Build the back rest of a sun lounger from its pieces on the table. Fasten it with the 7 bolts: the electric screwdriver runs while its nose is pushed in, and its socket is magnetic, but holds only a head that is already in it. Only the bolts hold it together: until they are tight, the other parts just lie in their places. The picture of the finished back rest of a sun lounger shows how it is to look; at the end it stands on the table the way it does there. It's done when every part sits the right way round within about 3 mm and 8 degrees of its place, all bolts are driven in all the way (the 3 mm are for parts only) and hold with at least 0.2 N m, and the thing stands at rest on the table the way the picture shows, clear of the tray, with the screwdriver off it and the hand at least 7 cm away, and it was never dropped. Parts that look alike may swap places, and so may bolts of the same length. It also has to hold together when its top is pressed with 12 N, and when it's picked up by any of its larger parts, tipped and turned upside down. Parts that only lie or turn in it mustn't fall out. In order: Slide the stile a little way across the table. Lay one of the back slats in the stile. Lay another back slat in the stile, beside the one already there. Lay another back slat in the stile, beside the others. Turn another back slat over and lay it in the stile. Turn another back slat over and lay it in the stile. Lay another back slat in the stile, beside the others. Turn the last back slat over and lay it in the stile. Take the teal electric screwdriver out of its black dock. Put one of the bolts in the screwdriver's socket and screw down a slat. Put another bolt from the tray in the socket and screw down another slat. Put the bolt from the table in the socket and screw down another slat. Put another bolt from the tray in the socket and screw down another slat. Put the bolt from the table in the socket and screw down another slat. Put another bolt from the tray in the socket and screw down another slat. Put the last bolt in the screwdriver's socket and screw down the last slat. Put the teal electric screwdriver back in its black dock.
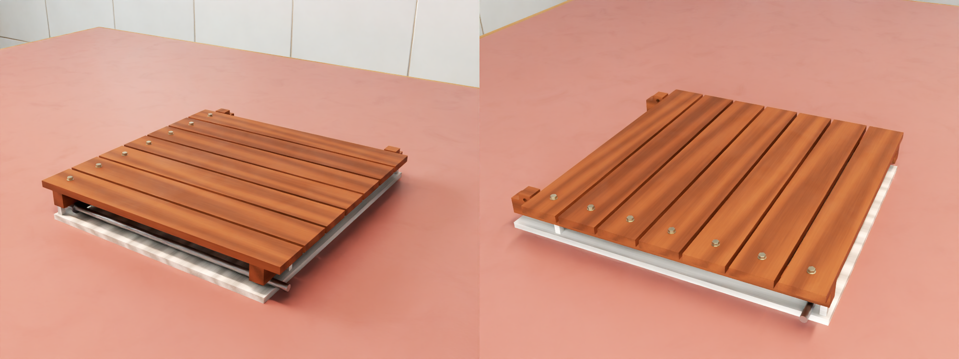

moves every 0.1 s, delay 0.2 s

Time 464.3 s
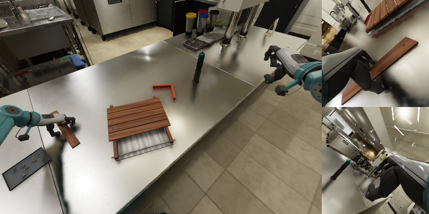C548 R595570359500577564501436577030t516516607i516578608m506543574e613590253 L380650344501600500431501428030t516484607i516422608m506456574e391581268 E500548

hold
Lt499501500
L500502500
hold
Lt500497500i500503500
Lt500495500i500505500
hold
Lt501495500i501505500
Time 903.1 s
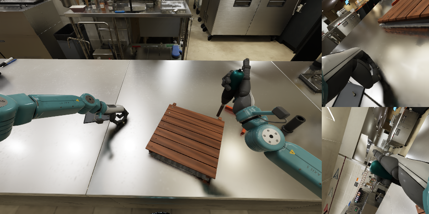C548 R546561340422460549551504586000t566597578i520530582m505525567e616590244 L449650357513599489433500425000t518460604i519446606m507457570e406559294 E500548

Lt500495498m500500497
Lm500500497
Lm500500497
Lm500499498
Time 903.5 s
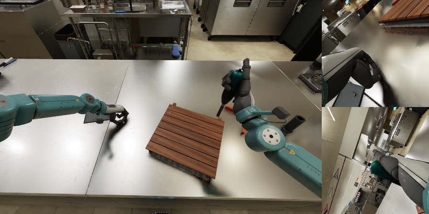C548 R546561340422460549551504586000t566597578i520530582m505525567e616590244 L449650357513599489434500425000t518460604i519446606m507457566e406559294 E500548

hold
Lm500499499
Lm500499499
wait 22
L500501499
L500500499
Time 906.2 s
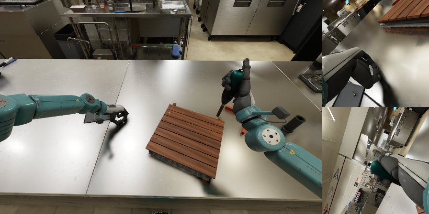C548 R546561340422460549551504586000t566597578i520530582m505525567e616590244 L449650357513599489434500425000t518460604i519446606m507455563e406559294 E500548

L500497499
L500493499
L500486500500500499500t501495498i501506497
L501481500499500498500
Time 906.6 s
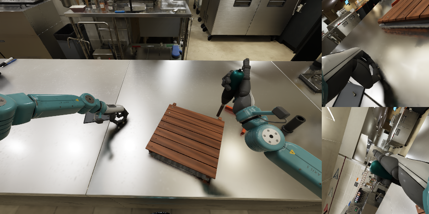C548 R546561340422460549551504586000t566597578i520530582m505525567e616590243 L449650357512599488433500425000t518459604i519446606m507455563e406558294 E500548

R497498500499499500500 L505480499498499496500t501494498
R493497500499498500500 L509480498497497493500
R485493501500495499500 L512483497496496489500
R477489501500492499500 L514486496495495486500
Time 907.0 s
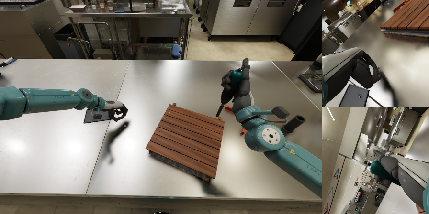C548 R545561340422460548550505586000t566597578i520530582m505525567e616590244 L450642356517598487434501425000t518459605i519447607m507455563e404553294 E500548

R470486502499490499500 L516488495494494485500
R465484503499489499500e497489530 L517488495494494484500
R463483503500488499500e497484535 L518489495494494483500
R462484502500487499500e496482536 L518489494493493482500e496512494
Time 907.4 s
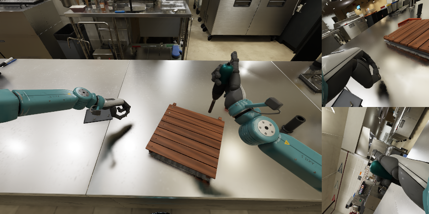C548 R534556341417461539540505592000t566597578i520530582m505525567e615589250 L458636354537591482441508419000t518459605i519446607m507455563e400554291 E500548

R460484503499487499500e493480537 L518490494493494483500
R458482503499487499500e488481537 L518490496494494484500
R458481504500487499500e486479538 L517490496494494484500
R458482503500486499500e483480536 L517490495494494483500
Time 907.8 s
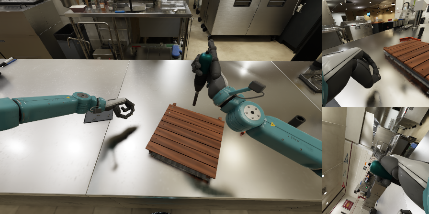C548 R517549341411460522522505597000t566597578i520530582m505525567e612583265 L466631352560577478452513413000t518459605i519446607m507455563e399559289 E500548

R459482503499487499500 L518490494494494483500
R460482502499488499500e479481530 L519490494494493484500
R466484501500489499500e482481525 L519491493494493484500
R473487501500491499500 L519492493494494483500
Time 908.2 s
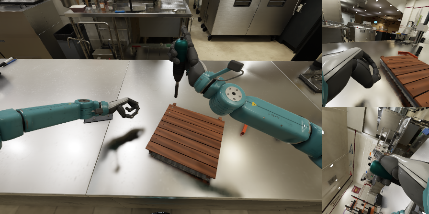C548 R499541342408460505503505600000t566597578i520530582m505525567e604576280 L474625350578558478463515408000t518459605i519446607m507455563e398565286 E500548

R481491501500493499500 L520491493494494483500
R487494501500496499500 L520489493494493483500
R493497500500498499500 L519489493494493483500
L518490494494494484500
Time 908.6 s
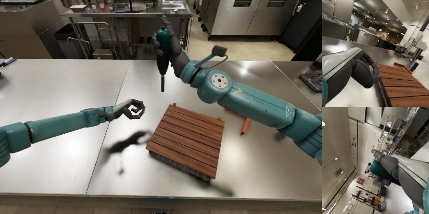C548 R489537342408461493491505599000t566597578i520530582m505525567e596572288 L483621348592536482476514404000t518459605i519446607m507455563e398574282 E500548

L519491494494494484500
L520491493494494483500
L521491493494494483500
R500499500 L521491493494493483500
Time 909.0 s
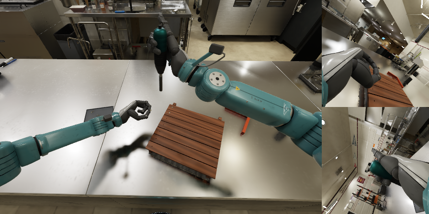C548 R487537341408461492490505599000t566597578i520530582m505525566e595571289 L492615345599512489488509401000t518459605i519446607m507455563e401583277 E500548

L519492494494494485500
L516494495495495488500
L511495496497497492500
L507497497498498494500
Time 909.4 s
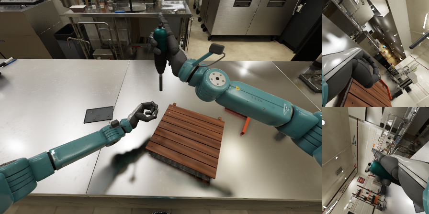C548 R487536342408461492490505599000t566597578i520530582m505525566e595571289 L500611343599488497497502400000t518459605i519446607m507455563e407594271 E500548

hold
hold
hold
hold
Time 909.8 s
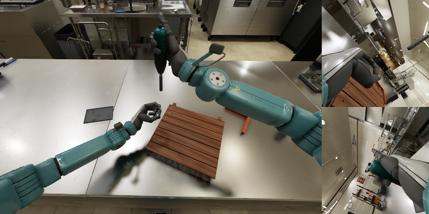C548 R487536342408461492490505599000t566597578i520530582m505525566e595571289 L502610342598481500500500400000t518459605i519446607m507455563e411598268 E500548

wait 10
B500502500
B500511499
B500525499
B500538498
B500549497
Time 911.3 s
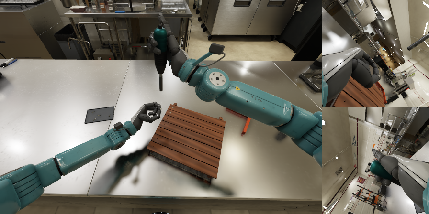C548 R487536342408460492490505599000t566597578i520530582m505525566e595571289 L502610342598482500500500400000t518459605i519446607m507455563e411598268 E500548

B499556497
B499558497
B500557497
B500553497
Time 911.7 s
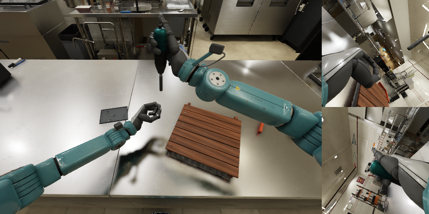C548 R487536342408461492490505599000t566597578i520530582m505525566e595571289 L502610342598481500500500400000t518459605i519446607m507455563e411598268 E500548

L501500500 B500544497
B500533498
B500519499
hold
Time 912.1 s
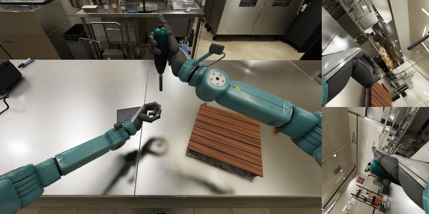C548 R487536342408461492490505599000t566597578i520530582m505525567e598571289 L503610342598481500500500400000t518459605i519446607m507455563e413598268 E500548

hold
hold
hold
hold
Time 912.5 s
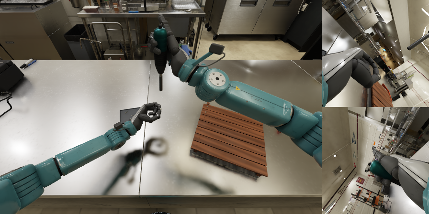C548 R487536342408461492490505599000t566597578i520530582m505525566e595571289 L502610342598481500500500400000t518459605i519446607m507455563e410598268 E500548

hold
hold
hold
hold
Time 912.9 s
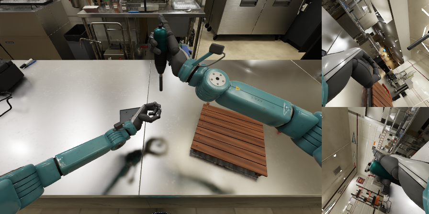C548 R487536342408461492490505599000t566597578i520530582m505525566e595571289 L502610342598481500500500400000t518459605i519446607m507455563e411598268 E500548

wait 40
R500503500500501499500 L500500500500499500500
R500507500500503499500 L500500499500497500500
R500514501500505500500 L501500499500495500500
R499520502500507500500 L500500499500493500500
